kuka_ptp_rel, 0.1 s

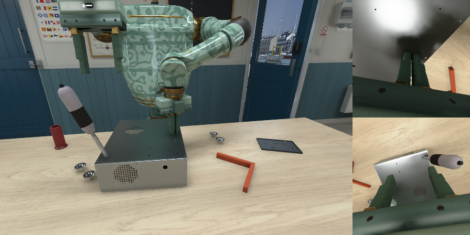R joints 114 17 -114 64 -98 94 -160, 598 -137 343, 9 0 -100, -10 -99 -1, 60. L joints 89 12 -111 84 108 -79 116, 462 31 120, 0 0 -100, -32 95 -1, 5. Torso joints 369. Base. Camera 981 -32 364, -93 13 -35, 14 99 -1

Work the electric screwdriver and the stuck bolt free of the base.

R: PTP_REL {A1 -0.12, A2 0.42, A3 0.21, A4 0.03, A5 0.09, A6 0.05, A7 3.18}
L: GRIP(3.2)
